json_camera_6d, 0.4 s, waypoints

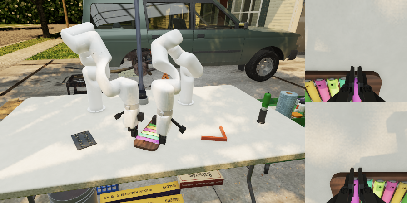R -97 164 998, 4 92 40, 37 -38 85, 8. L 51 187 943, -3 90 43, -37 38 -85, 6. Camera 1360, 0 -91 -41
{"right": {"position": [-0.097, 0.164, 0.998], "rotation": [-0.927, -0.117, 0.356, 0.373, -0.383, 0.845], "gripper": 0.008}, "left": {"position": [0.051, 0.187, 0.943], "rotation": [0.928, 0.186, -0.322, -0.370, 0.384, -0.846], "gripper": 0.006}}

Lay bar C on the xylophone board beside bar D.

{"right": {"position": [-0.103, 0.159, 0.998], "rotation": [-0.927, -0.111, 0.357, 0.372, -0.380, 0.847], "gripper": 0.009}, "left": {"position": [0.058, 0.185, 0.940], "rotation": [0.927, 0.190, -0.322, -0.372, 0.383, -0.845], "gripper": 0.008}}
